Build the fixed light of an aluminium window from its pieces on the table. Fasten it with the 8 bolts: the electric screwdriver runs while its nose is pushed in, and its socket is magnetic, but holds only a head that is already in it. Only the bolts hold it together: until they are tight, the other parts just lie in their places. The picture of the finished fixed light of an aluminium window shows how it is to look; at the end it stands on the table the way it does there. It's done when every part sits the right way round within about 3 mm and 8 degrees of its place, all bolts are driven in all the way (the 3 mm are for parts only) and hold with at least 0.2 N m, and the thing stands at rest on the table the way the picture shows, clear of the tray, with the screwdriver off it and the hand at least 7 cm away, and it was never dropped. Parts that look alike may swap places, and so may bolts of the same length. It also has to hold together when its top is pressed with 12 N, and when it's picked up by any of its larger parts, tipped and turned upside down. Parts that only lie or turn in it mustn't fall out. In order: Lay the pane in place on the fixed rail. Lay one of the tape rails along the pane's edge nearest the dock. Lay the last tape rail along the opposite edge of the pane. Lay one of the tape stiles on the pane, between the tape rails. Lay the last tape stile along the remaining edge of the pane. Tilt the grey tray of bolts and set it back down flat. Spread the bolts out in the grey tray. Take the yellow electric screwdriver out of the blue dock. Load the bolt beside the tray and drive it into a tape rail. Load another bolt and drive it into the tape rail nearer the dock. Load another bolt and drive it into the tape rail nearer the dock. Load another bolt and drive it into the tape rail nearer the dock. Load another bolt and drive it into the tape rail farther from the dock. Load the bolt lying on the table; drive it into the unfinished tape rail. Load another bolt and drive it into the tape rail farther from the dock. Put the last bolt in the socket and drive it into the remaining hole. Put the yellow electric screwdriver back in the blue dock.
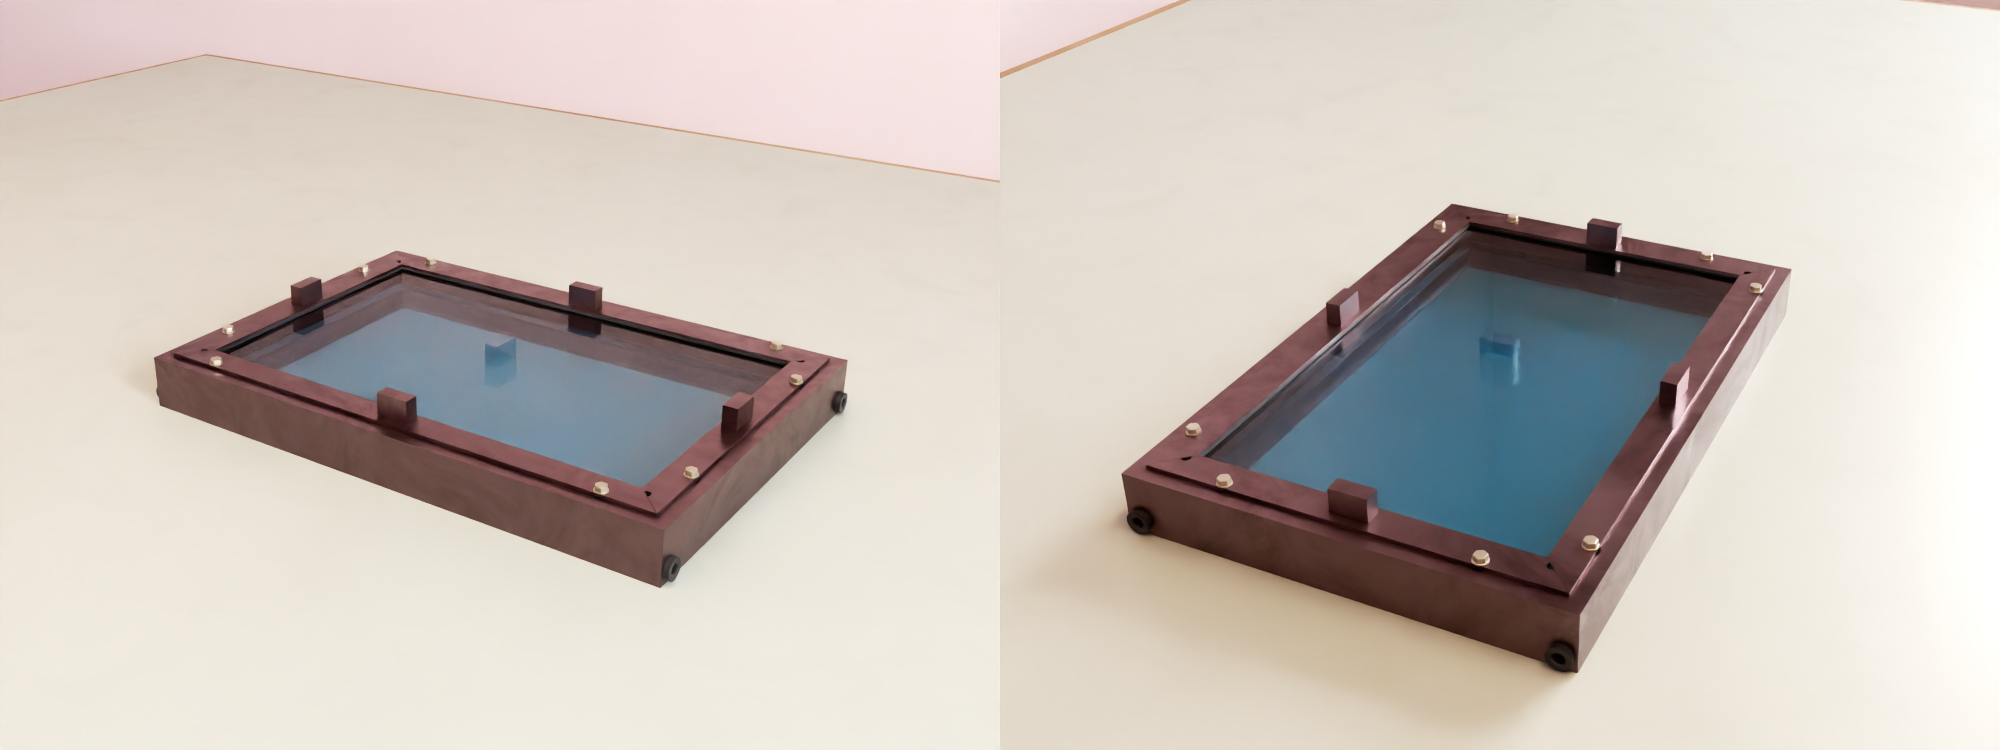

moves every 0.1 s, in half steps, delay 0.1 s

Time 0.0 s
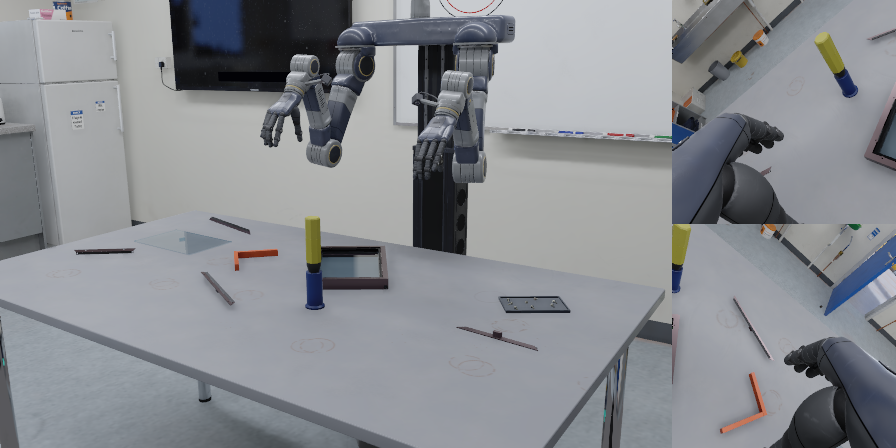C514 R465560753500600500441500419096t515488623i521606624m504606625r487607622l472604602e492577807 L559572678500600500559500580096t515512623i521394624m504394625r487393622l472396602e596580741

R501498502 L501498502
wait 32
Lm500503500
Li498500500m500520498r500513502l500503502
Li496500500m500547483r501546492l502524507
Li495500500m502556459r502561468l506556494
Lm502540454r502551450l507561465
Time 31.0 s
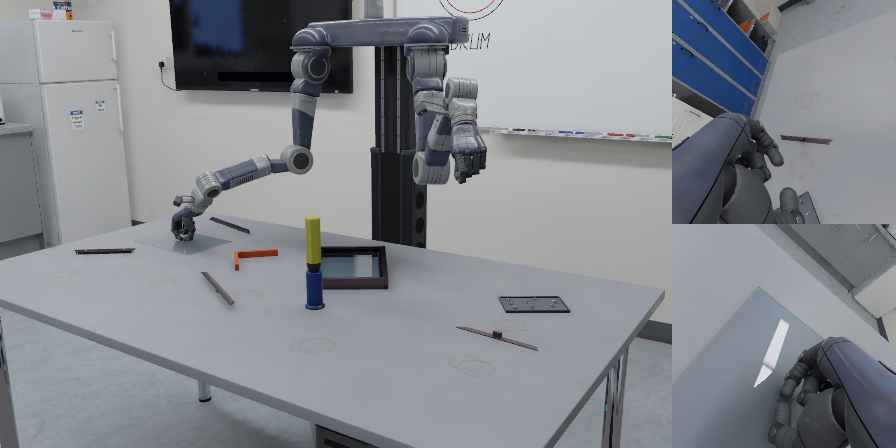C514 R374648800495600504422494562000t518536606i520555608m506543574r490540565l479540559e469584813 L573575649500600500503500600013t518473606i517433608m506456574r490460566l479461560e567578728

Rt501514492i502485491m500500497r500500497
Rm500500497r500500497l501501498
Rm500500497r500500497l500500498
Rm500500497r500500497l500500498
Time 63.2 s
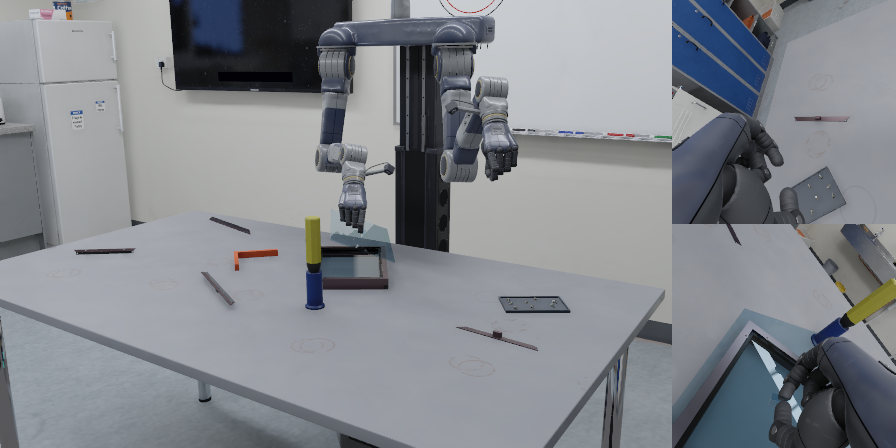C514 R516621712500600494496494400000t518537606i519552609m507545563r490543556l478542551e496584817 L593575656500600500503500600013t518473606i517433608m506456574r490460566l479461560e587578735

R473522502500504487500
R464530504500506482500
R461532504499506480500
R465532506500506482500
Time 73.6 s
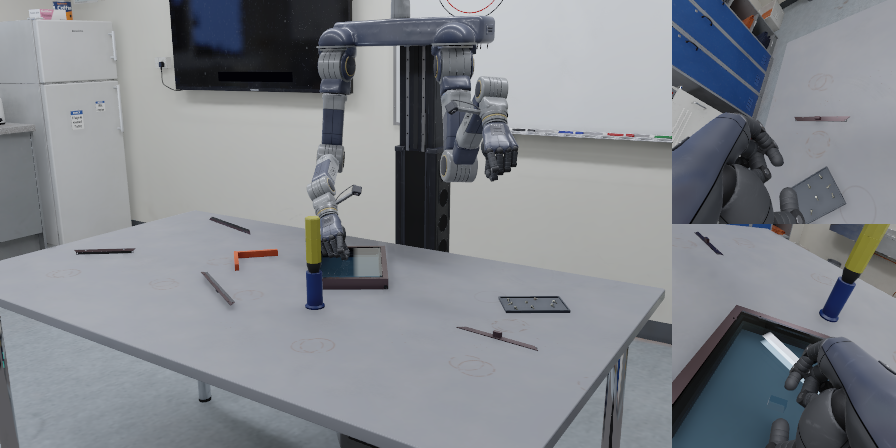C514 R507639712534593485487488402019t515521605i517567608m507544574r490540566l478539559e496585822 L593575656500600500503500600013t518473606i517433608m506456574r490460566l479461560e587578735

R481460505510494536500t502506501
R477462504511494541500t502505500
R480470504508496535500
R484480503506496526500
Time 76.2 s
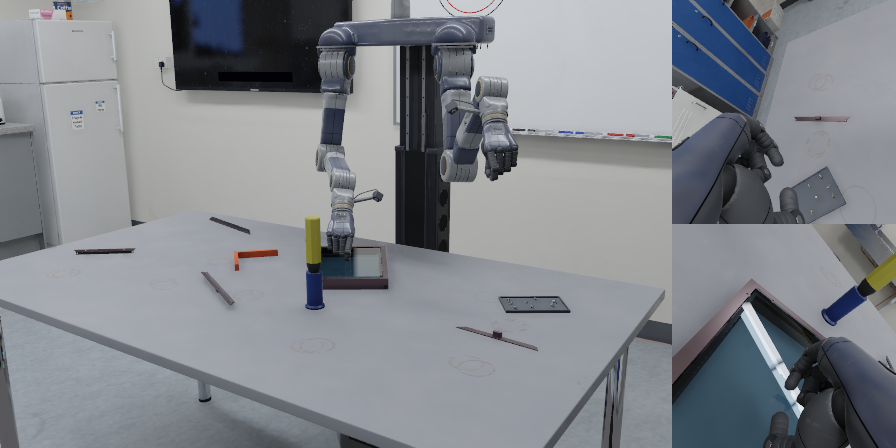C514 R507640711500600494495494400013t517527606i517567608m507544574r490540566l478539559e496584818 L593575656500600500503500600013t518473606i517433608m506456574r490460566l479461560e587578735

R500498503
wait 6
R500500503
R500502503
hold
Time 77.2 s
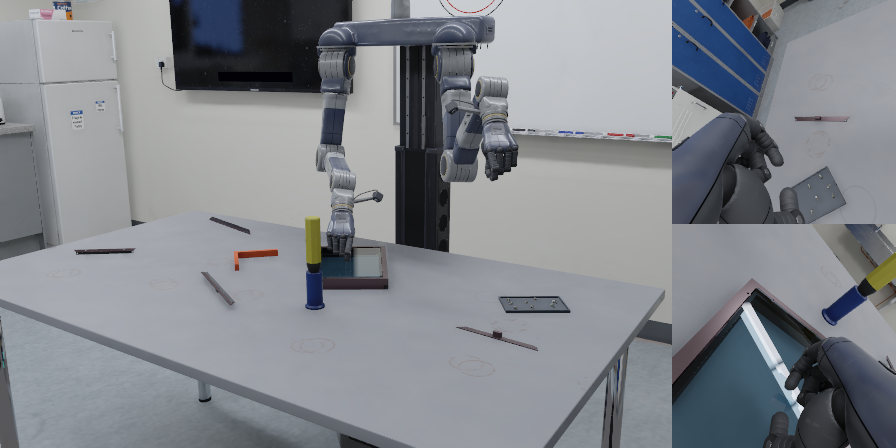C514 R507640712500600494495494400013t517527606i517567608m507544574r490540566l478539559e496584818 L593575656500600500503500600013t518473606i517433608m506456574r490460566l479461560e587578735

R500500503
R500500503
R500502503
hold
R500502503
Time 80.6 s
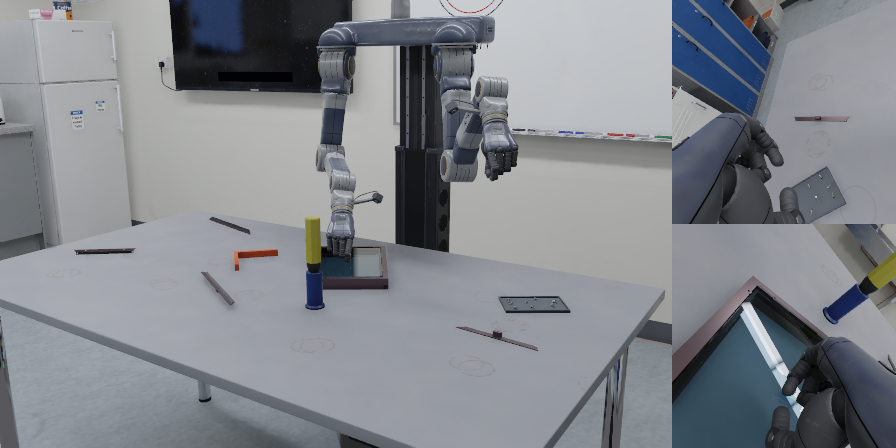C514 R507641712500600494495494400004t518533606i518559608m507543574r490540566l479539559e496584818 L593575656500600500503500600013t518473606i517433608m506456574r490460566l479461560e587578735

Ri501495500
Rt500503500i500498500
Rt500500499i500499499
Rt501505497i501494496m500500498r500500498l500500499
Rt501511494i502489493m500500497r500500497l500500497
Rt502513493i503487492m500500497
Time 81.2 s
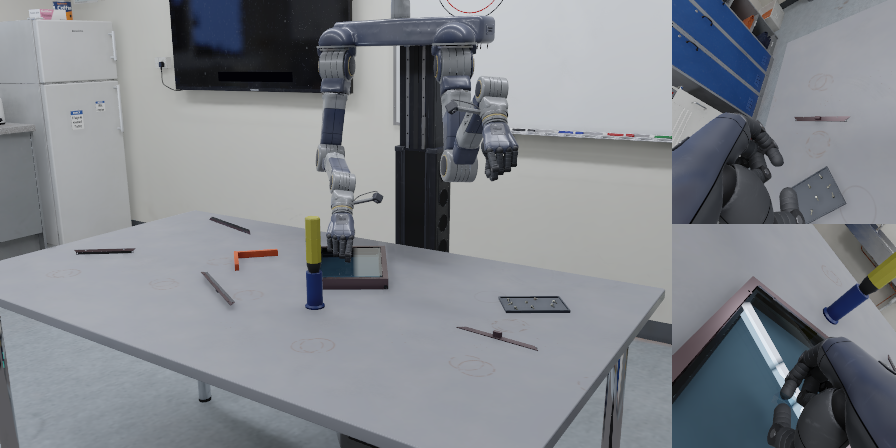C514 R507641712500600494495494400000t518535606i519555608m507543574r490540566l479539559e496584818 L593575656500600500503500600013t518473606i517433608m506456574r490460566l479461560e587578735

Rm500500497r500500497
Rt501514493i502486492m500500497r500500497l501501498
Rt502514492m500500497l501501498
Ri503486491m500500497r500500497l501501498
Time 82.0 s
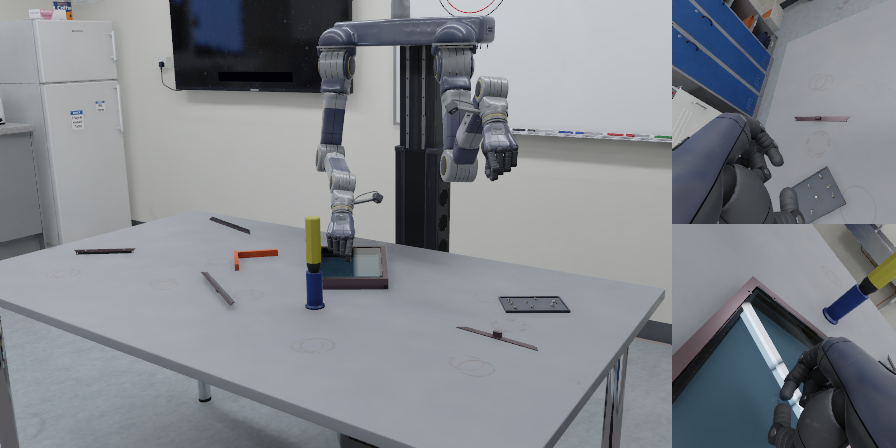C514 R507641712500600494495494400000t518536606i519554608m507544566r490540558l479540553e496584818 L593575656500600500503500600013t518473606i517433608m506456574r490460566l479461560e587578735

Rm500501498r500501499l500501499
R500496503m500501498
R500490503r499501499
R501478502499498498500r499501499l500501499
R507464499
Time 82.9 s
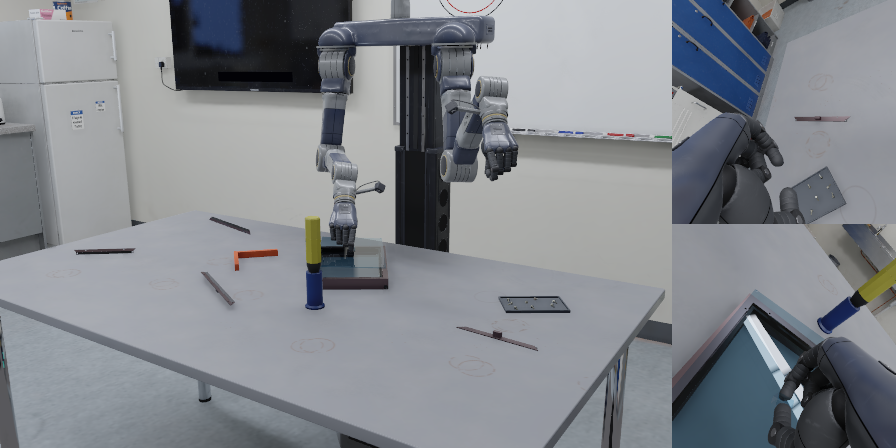C514 R511631712500600494496494400000t518536606i519554608m507545563r490543556l478542551e496584818 L593575656500600500503500600013t518473606i517433608m506456574r490460566l479461560e587578735

R525448502
R520458502
R513470502
hold
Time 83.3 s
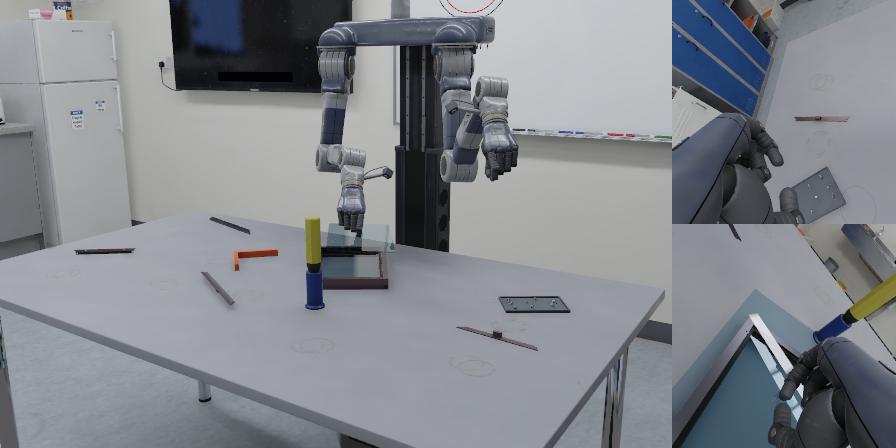C514 R515623712500600494496494400000t518536606i519554608m507545563r490543556l478542551e496584817 L593575656500600500503500600013t518473606i517433608m506456574r490460566l479461560e587578735

hold
hold
hold
hold
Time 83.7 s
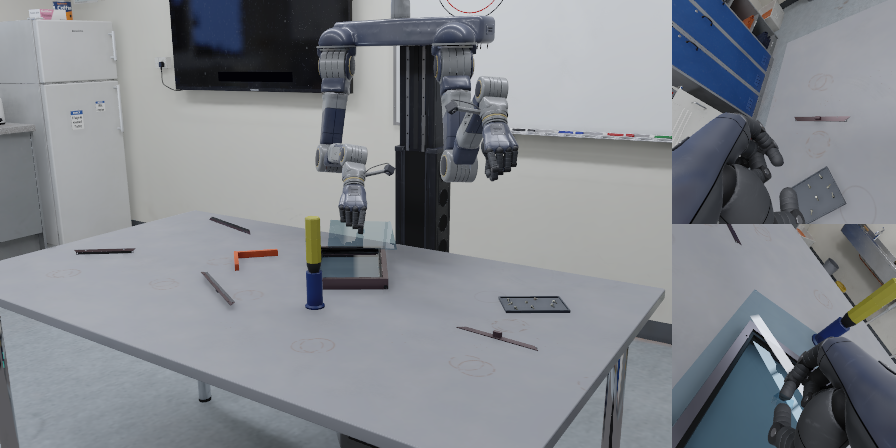C514 R516621712500600494496494400000t518536606i519554608m507545563r490543556l478542551e496584816 L593575656500600500503500600013t518473606i517433608m506456574r490460566l479461560e587578735

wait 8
Ri503486490
hold
hold
hold
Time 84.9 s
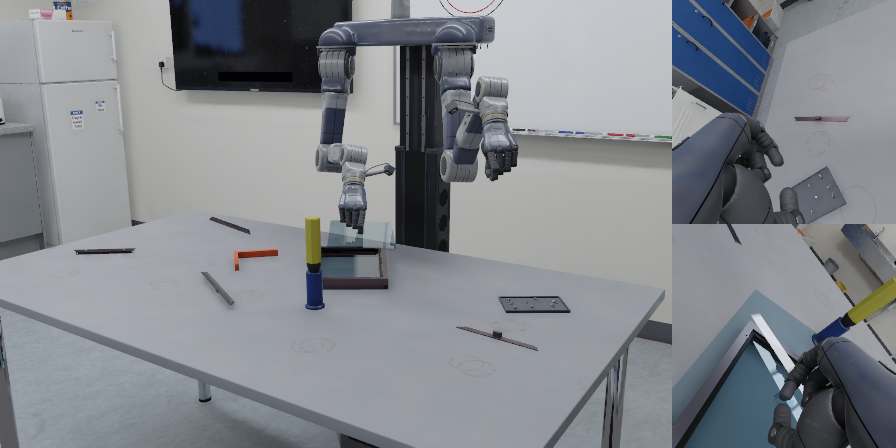C514 R516621712500600494496494400000t518536606i519554608m507545563r490543556l478542551e496584816 L593575656500600500503500600013t518473606i517433608m506456574r490460566l479461560e587578735

hold
hold
hold
hold
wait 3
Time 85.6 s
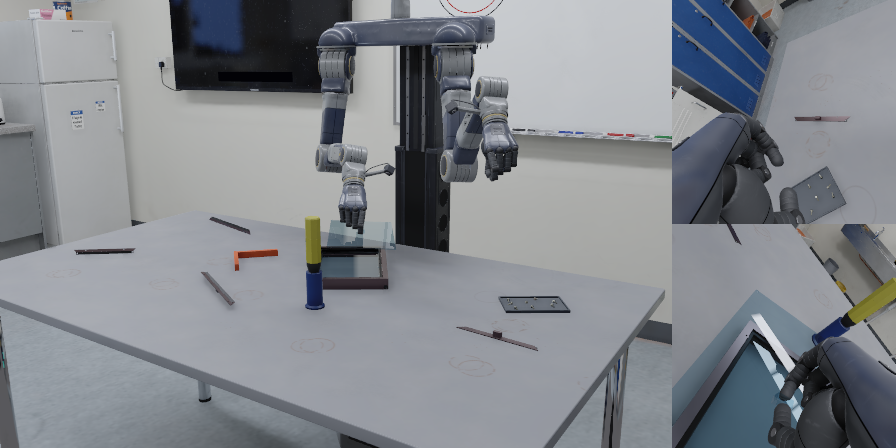C514 R516621712500600494496494400000t518536606i519554608m507545563r490543556l478542551e496584816 L593575656500600500503500600013t518473606i517433608m506456574r490460566l479461560e587578735

hold
hold
hold
Rt502514492
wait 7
R495500504500500503500
R487510503502500506500
R476520502506500508500
R467524501509500511500
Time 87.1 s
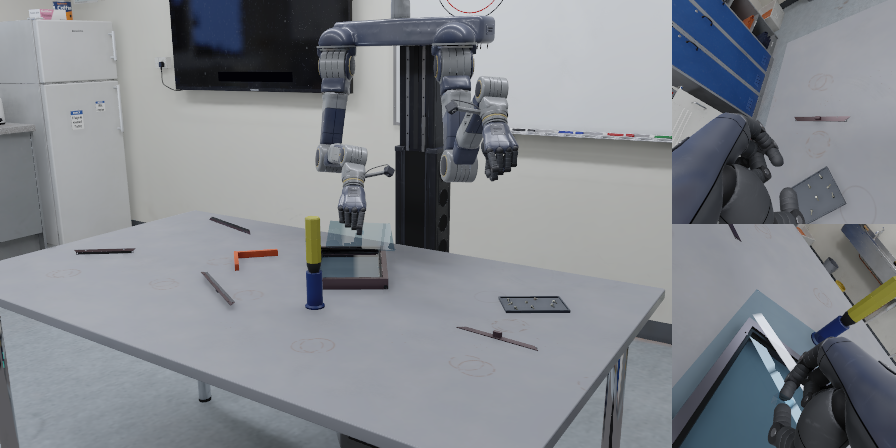C514 R515623712498600495496495400000t518536606i519554608m507545563r490543556l478542551e496584816 L593575656500600500503500600013t518473606i517433608m506456574r490460566l479461560e587578735

R467528504510500512500
R471528506509500511500
R478526505505502509500
R490522503
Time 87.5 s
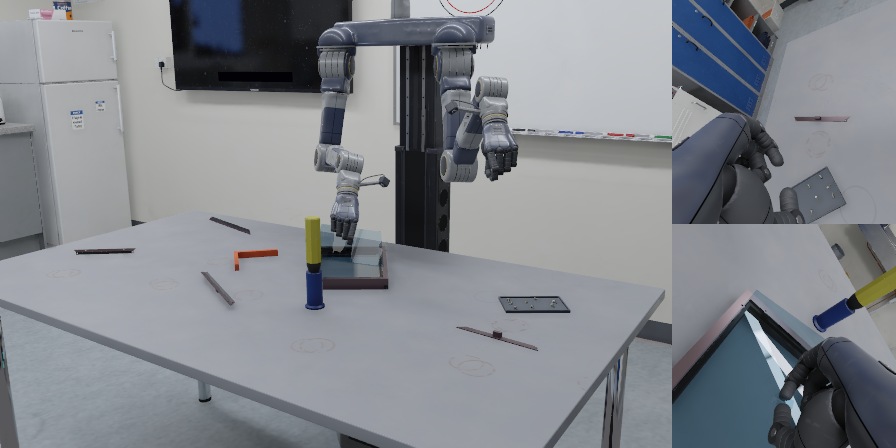C514 R508629712490599502496502400000t518536606i519554608m507545563r490543556l478542551e495583814 L593575656500600500503500600013t518473606i517433608m506456574r490460566l479461560e587578735

R501516502500500500500
R504512499
R504508499
R506504498
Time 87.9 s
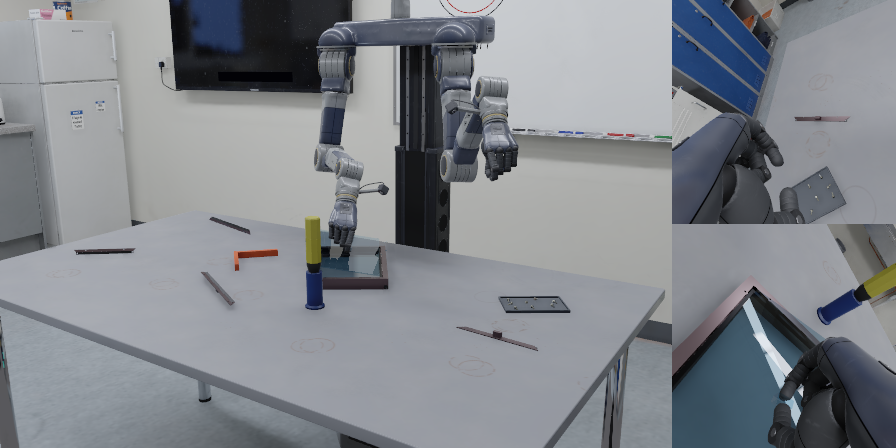C514 R507634712488599503495503400000t518536606i519554608m507545563r490543556l478542551e495583813 L593575656500600500503500600013t518473606i517433608m506456574r490460566l479461560e587578735

R506500498
R505496496
R503496497
R500498500497500500500
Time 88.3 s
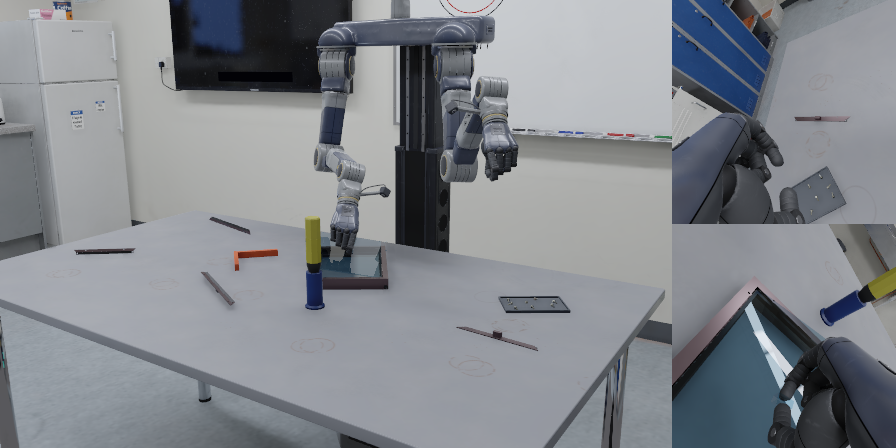C514 R508635711488599503495502400000t518536606i519554608m507545563r490543556l478542551e495583812 L593575656500600500503500600013t518473606i517433608m506456574r490460566l479461560e587578735

R498502501494500500500
R497504503493500501500
R495504504491500502500
R497506505490500501500
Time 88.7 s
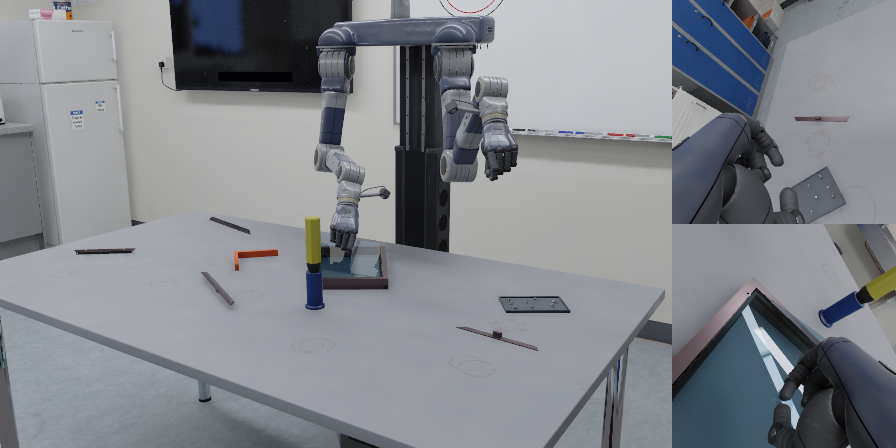C514 R507636711488599500495499400000t518536606i519554608m507545563r490543556l478542551e495583814 L593575656500600500503500600013t518473606i517433608m506456574r490460566l479461560e587578735

R498506507492500499500
R498502507496500498500
R501500504
R503500503499500498500
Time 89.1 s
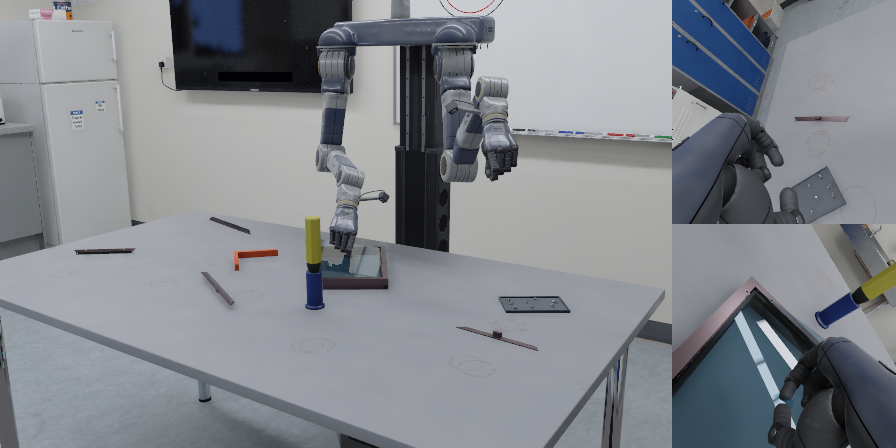C514 R507638712488599494495494400000t518536606i519554608m507545563r490543556l478542551e496584817 L593575656500600500503500600013t518473606i517433608m506456574r490460566l479461560e587578735

R505500503500500497500
R505500503499500496500
R503502503499500493500
R501508504500500487500
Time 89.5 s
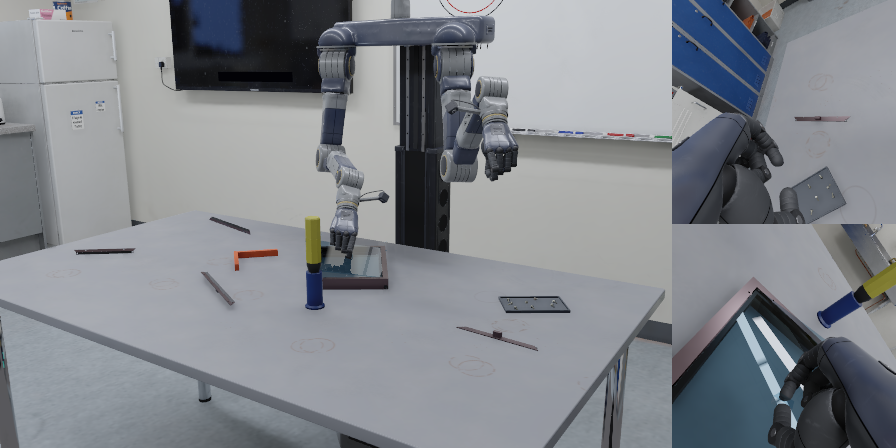C514 R508638712490599494495494400000t518536606i519554608m507545563r490543556l478542551e496584817 L593575656500600500503500600013t518473606i517433608m506456574r490460566l479461560e587578735

R500510503500500484500
R500508503498500486500
R500504503498500488500
R500502506499500490500
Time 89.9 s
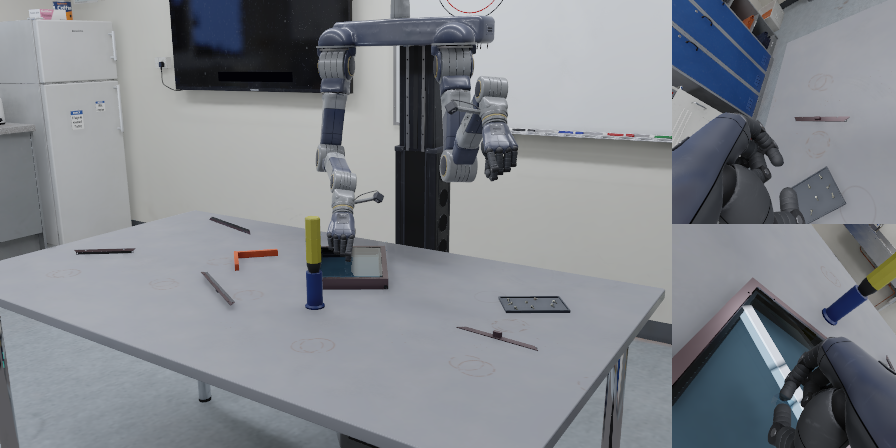C514 R507641712500600494494494400000t518536606i519554608m507545563r490543556l478542551e496584818 L593575656500600500503500600013t518473606i517433608m506456574r490460566l479461560e587578735

R499502508
R498504510
hold
hold
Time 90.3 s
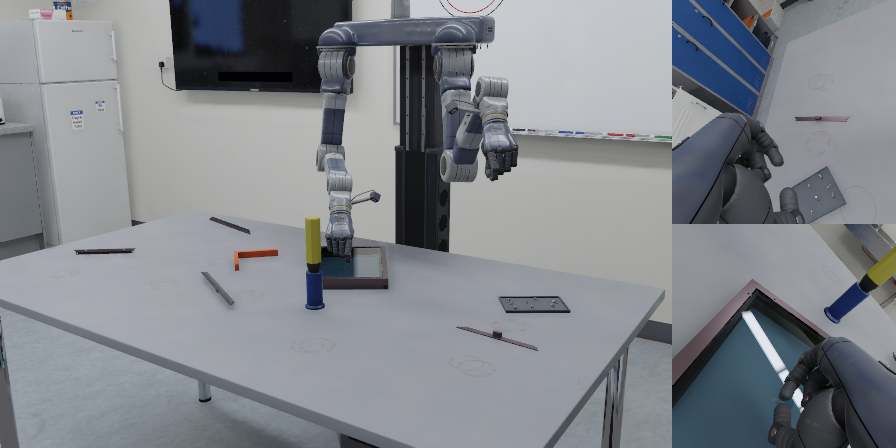C514 R508641712505600493494493400000t518536606i519554608m507545563r490543556l478542551e496584819 L593575656500600500503500600013t518473606i517433608m506456574r490460566l479461560e587578735

R498500504
R497500503
R496498501
Ri503486489
R498498501
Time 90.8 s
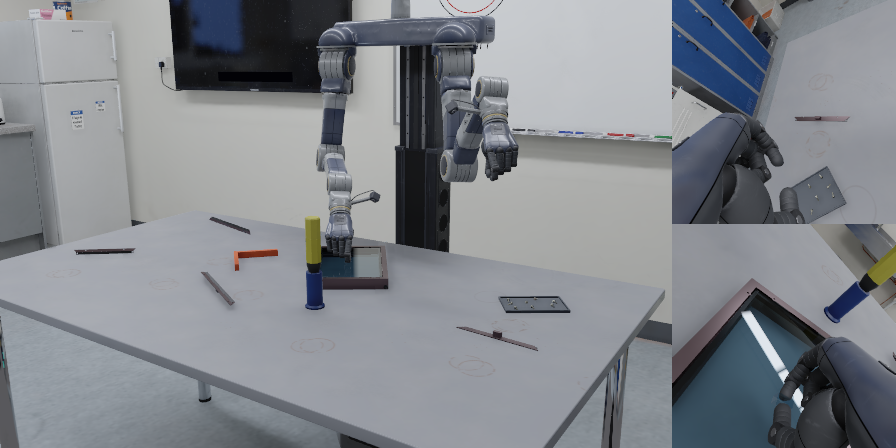C514 R507641712505600494494494400000t518536606i519554608m507545563r490543556l478542551e496584819 L593575656500600500503500600013t518473606i517433608m506456574r490460566l479461560e587578735

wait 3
R501500502t501512494i502488491
Rt501505498i501494497
Rt500499500i500501500
Rt500498500i500502500
R500500503t500496500i500504500
Rt500495501i499504500
Rt499492499i498511500m500499504r500500503l500499503
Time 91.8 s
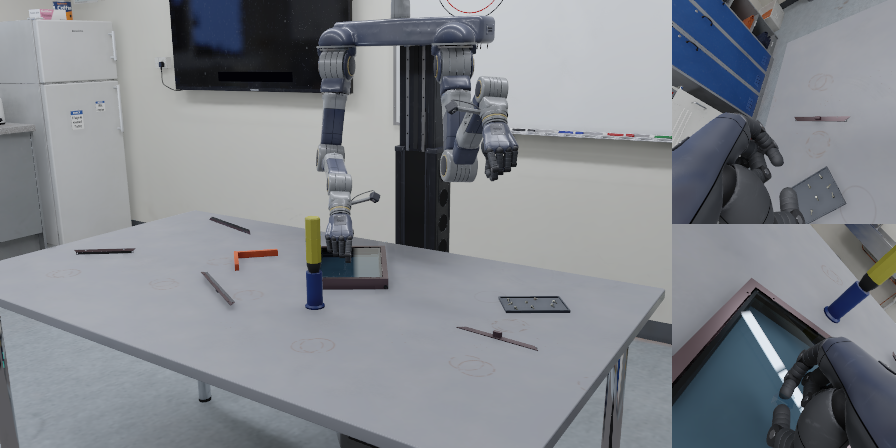C514 R507642712505600493494494400002t518534606i519556608m507545563r490543556l478542551e496584819 L593575656500600500503500600013t518473606i517433608m506456574r490460566l479461560e587578735

Rt499490500m500498507r500499504
Rt499491500i499507499m499499509r500498507l501498506
Rt500493501l500499503
Rt500496501m500501505r500500504l500500503
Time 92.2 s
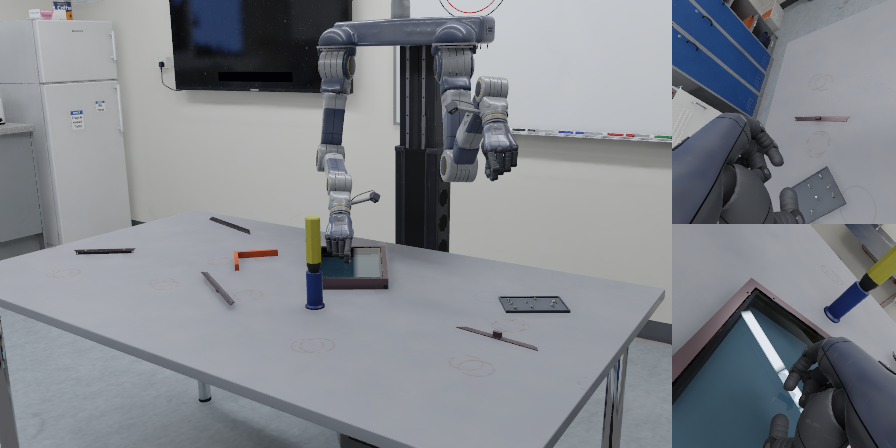C514 R507641712505600493494494400016t517524606i518566608m507543569r490541560l478541554e496584819 L593575656500600500503500600013t518473606i517433608m506456574r490460566l479461560e587578735

Rt500498500r500500502l500500502
Rt499500500m500500502r500500502
Rt500501500
Rt500502500r500500502l500500501
Rt500502500
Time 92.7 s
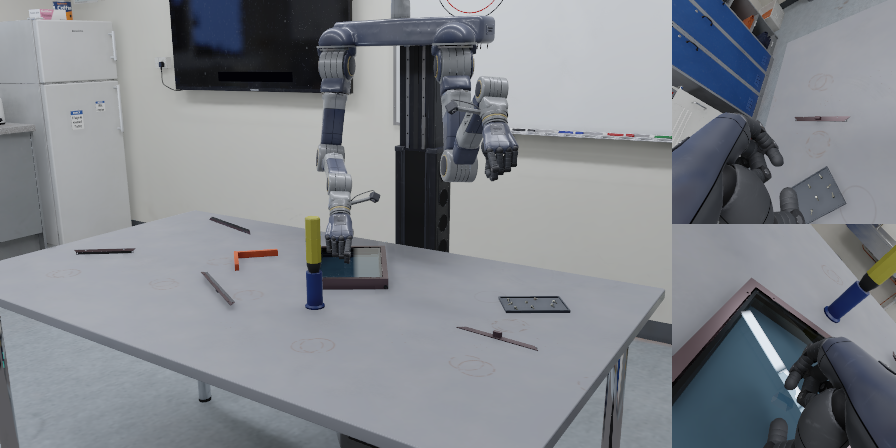C514 R507641712505600494494494400018t517523606i518567607m506543574r490541566l478540558e496584819 L593575656500600500503500600013t518473606i517433608m506456574r490460566l479461560e587578735

Rt500502500l500499501
hold
Rt500502501
hold
hold
Rt501500501
hold
hold
hold
Rt500500501
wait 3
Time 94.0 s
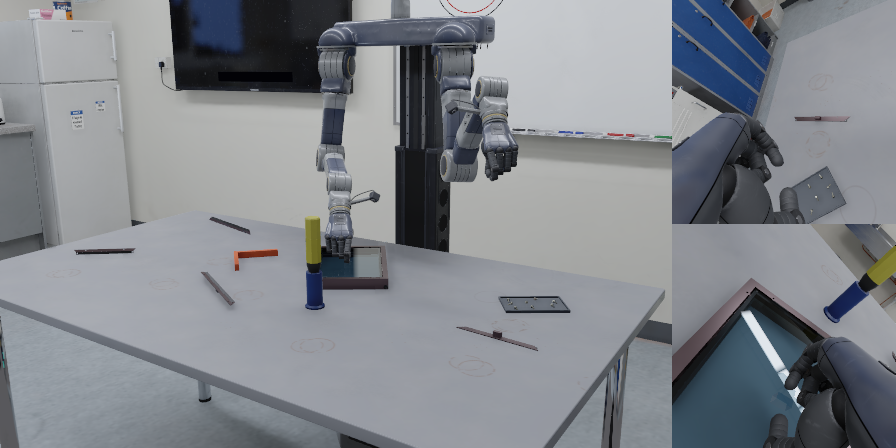C514 R507641712505600494494494400015t517525606i518567607m506543574r490541566l478539559e496584819 L593575656500600500503500600013t518473606i517433608m506456574r490460566l479461560e587578735

hold
hold
Rt500499500
hold
hold
hold
hold
hold
hold
hold
hold
hold
hold
Rt501500500
hold
hold
hold
hold
hold
Rt500499501
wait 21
R500496503
R500484503
R498466501499500498500t501500500
R498444501t500503499
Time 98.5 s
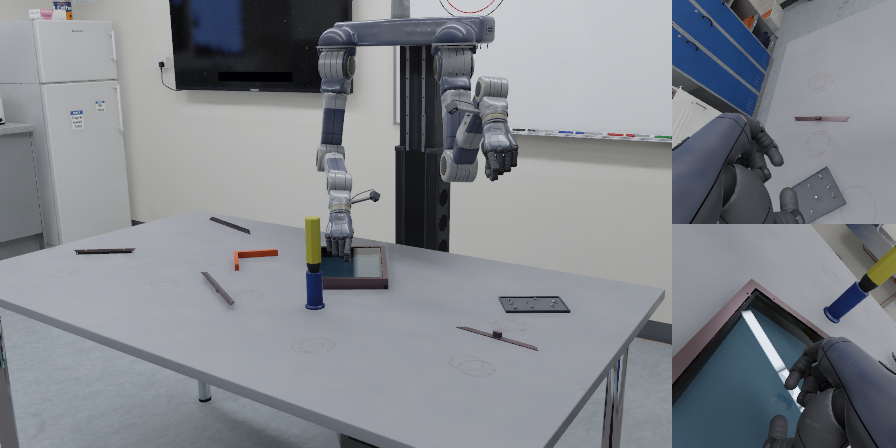C514 R507639712505600494494494400016t517524607i518567607m506543574r490541566l478539559e496584819 L593575656500600500503500600013t518473606i517433608m506456574r490460566l479461560e587578735

R500428503
R498418504t500502500
R498422504
R498440501
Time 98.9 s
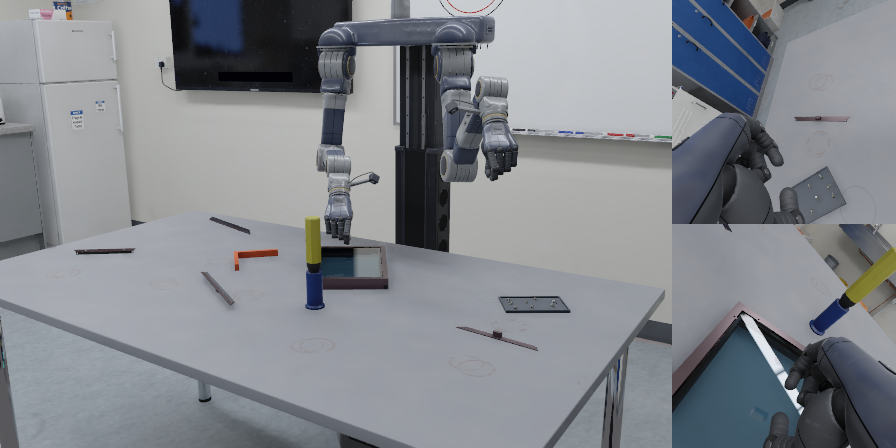C514 R507626712505600493494493400013t517527606i518567607m506543574r490541566l478539559e496584819 L593575656500600500503500600013t518473606i517433608m506456574r490460566l479461560e587578735

R500464500
R501484502
hold
hold
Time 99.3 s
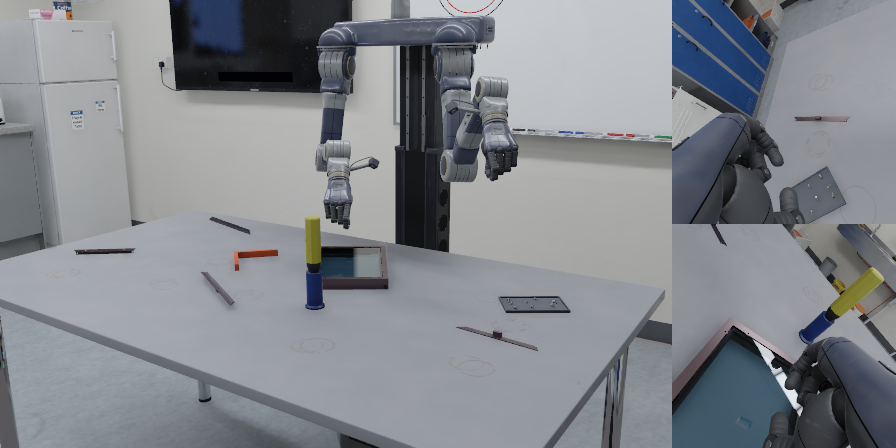C514 R507617712505600493494494400013t517527607i518567607m506543574r490541566l478539559e495584818 L593575656500600500503500600013t518473606i517433608m506456574r490460566l479461560e587578735

hold
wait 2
B502496500
B506488500
B511478500
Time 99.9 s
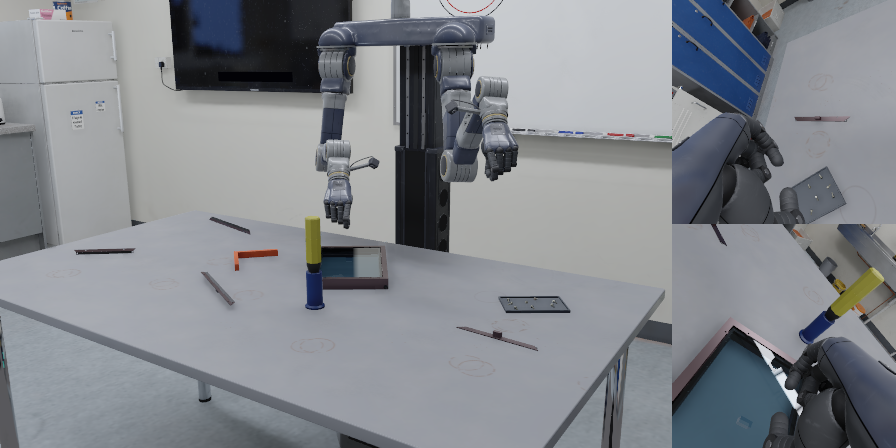C514 R507617712505600493494494400013t517527607i518567607m506543574r490541566l478539559e495584818 L593575656500600500503500600013t518473606i517433608m506456574r490460566l479461560e587578735

B515468500
B519459501
B523452501
B526447500
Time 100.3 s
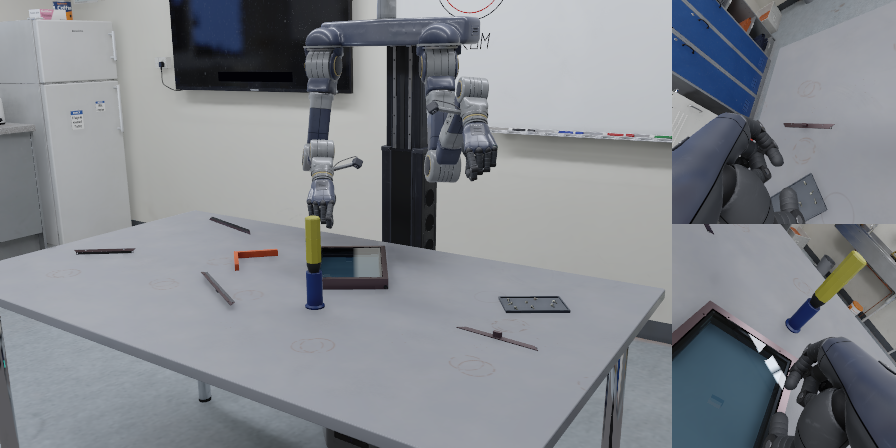C514 R493617715505600493494494400013t517527607i518567607m506543574r490541566l478539559e481584821 L579575659500600500503500600013t518473606i517433608m506456574r490460566l479461560e572578738

B528444500
B528442501
B528441501
B528442501
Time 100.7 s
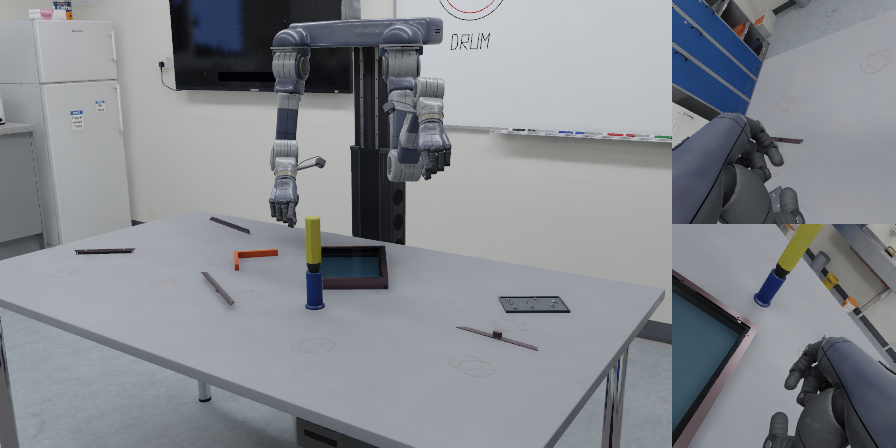C514 R466617720506600493494494400013t517527607i518567607m506543574r490541566l478539559e454584825 L552575664500600500503500600013t518473606i517433608m506456574r490460566l479461560e546578743

B527445501
B524450500
B521456500
B518464500
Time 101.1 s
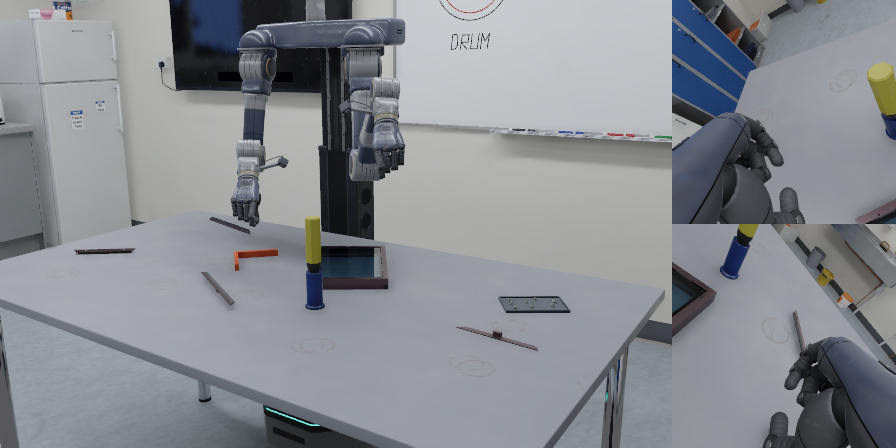C514 R439617725506600493495494400013t517527607i518567607m506543574r490541566l478539559e428584830 L525574669501600500503500600013t518473606i517433608m506456574r490460566l479461560e520578748

B513473501
B508483500
B503493500
hold
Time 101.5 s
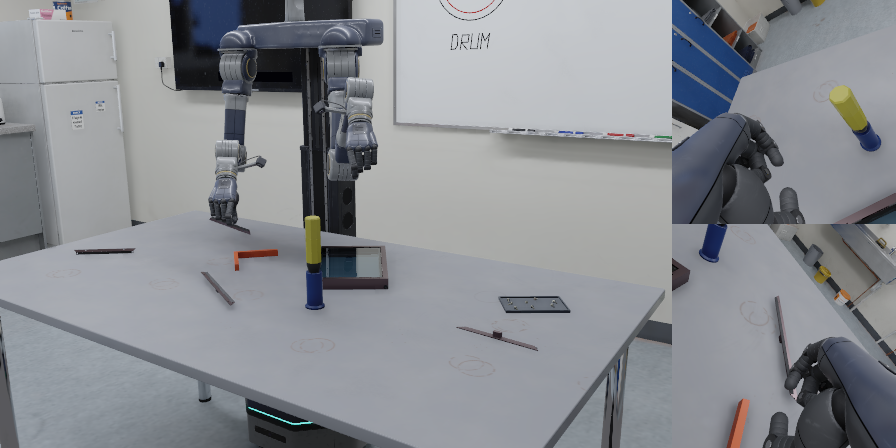C514 R425617727506600493495494400013t517527607i518567607m506543574r490541566l478539559e414584833 L512574672501600499503501600013t518473606i517433608m506456574r490460566l479461560e506578750

hold
hold
hold
hold
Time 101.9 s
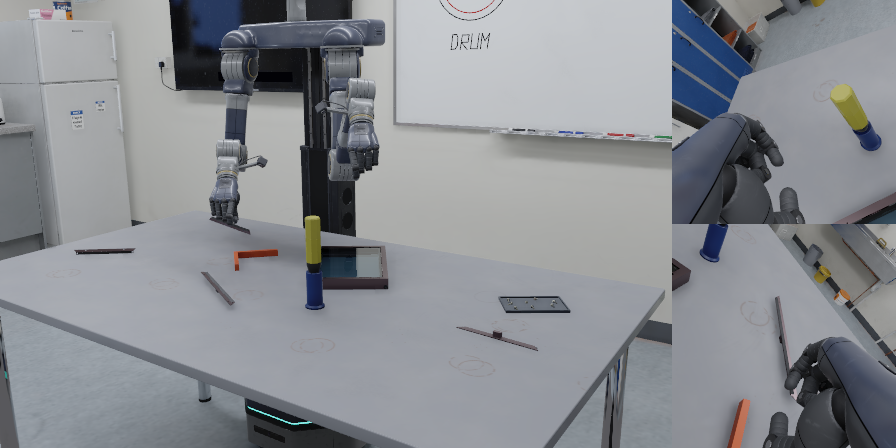C514 R427617727505600493495494400013t517527607i518567607m506543574r490541566l478539559e414584833 L513575671500600500503500600013t518473606i517433608m506456574r490460566l479461560e506578750

hold
hold
hold
hold
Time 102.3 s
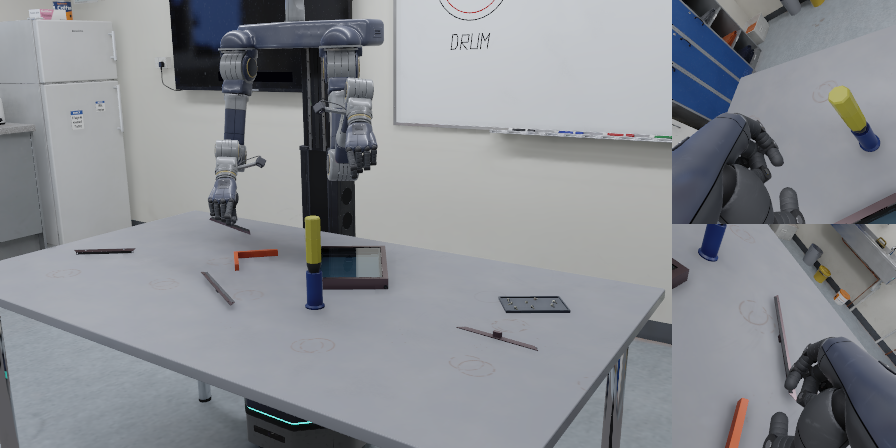C514 R426617727506600493495494400013t517527607i518567607m506543574r490541566l478539559e414584833 L512575672500600500503500600013t518473606i517433608m506456574r490460566l479461560e506578750

hold
hold
R500502503 L498500504
R500512503e499512498 L500510503e500512500
R500528503e499530498 L500528503e500530497
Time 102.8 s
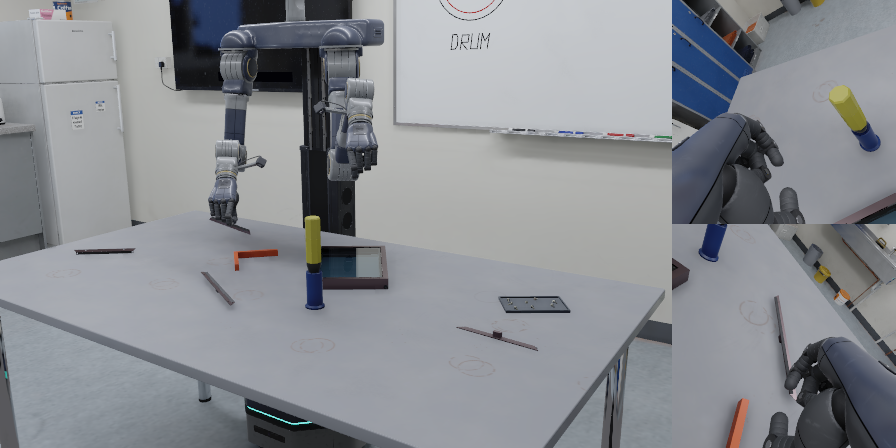C514 R426617727506600493495494400013t517527607i518567607m506543574r490541566l478539559e414584833 L512575672500600500503500600013t518473606i517433608m506456574r490460566l479461560e506578751

R500540503e499546498 L500542503e500544497
R498544501e500548497 L500544503e500548497
R498540501e500544497 L500538503e500544497
R500528503e499532498 L500528503e499532496
